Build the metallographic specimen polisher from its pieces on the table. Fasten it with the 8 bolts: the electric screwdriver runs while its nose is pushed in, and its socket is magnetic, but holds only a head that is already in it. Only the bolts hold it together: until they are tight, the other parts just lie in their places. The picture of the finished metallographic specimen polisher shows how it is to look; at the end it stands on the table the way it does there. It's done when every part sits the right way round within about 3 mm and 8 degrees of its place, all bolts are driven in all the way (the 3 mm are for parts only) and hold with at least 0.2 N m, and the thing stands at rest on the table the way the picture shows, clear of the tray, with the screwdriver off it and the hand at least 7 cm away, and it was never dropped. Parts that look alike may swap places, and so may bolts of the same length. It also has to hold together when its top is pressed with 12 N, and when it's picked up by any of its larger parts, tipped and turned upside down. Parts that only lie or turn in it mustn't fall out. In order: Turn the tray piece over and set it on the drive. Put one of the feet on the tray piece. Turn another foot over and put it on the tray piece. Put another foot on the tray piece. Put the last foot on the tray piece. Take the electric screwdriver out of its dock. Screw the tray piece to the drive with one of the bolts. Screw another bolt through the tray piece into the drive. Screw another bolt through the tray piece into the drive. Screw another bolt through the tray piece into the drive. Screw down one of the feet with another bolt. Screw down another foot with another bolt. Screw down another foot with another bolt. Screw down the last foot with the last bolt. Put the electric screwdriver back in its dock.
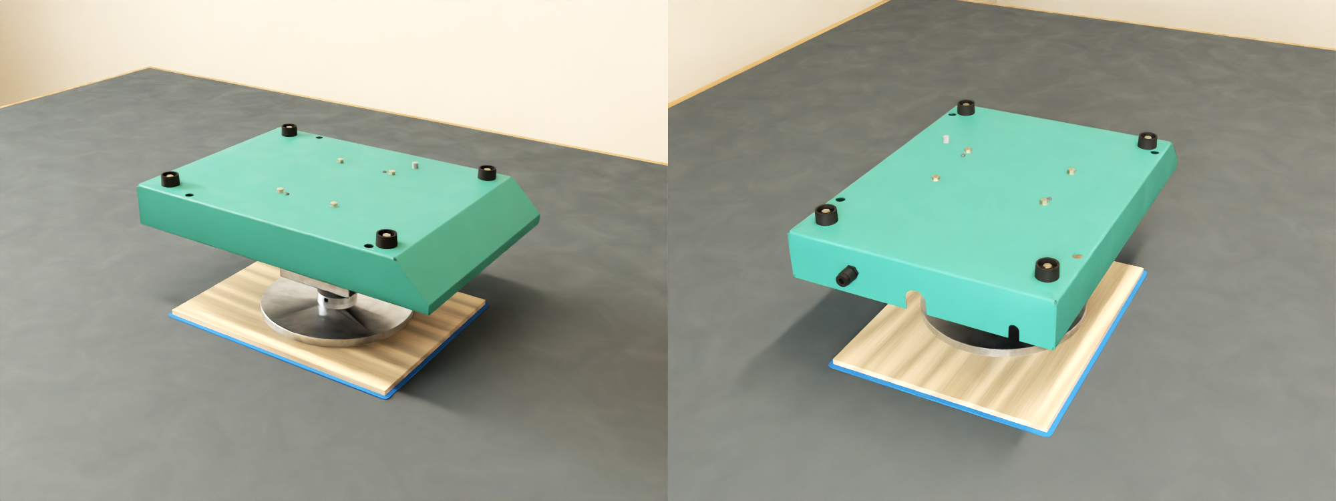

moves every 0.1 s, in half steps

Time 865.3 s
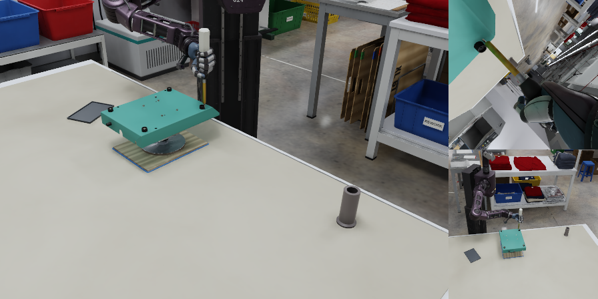C532 R482615537475505403596516476000t529554586i517532557m505530557r492527553l482526551e415588614

R504500502500494500500
R508500499500482500500m499509493
R510502499500474500500
R512500499500472500500
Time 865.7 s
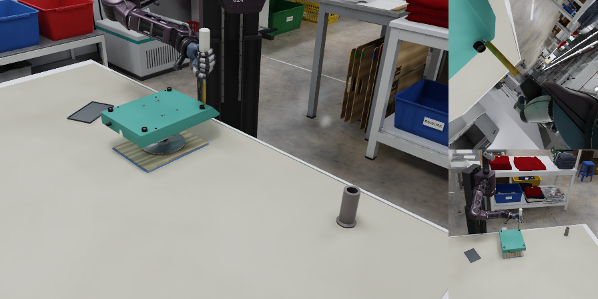C532 R484615537483505402597516484000t529554586i517532556m504530557r492527553l482526551e413587615

R512500499500472500500r498510493
R514500499500472500500
R514500501500472500500
R514500501500472500500m500510493
